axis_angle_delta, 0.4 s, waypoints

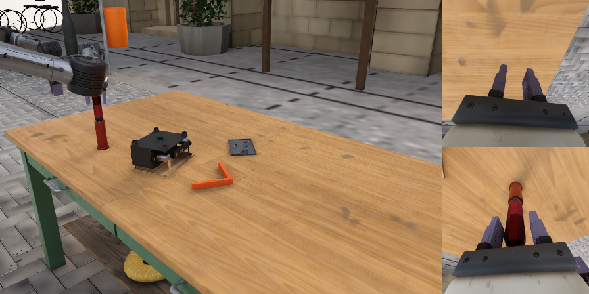R 461 -83 955, 0 0 -100, -93 37 0, 50. L 380 219 936, 0 0 -100, -1 100 0, 32. Base. Camera 78 -1546 1363, 50 78 -39, 84 -54 -2

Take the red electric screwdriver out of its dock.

right position: 0.1 0.1 -0.7; rotation: 0.20 -0.98 -0.03 0.1
left position: 0.0 0.0 0.0
base: 0.0 0.0 0.0
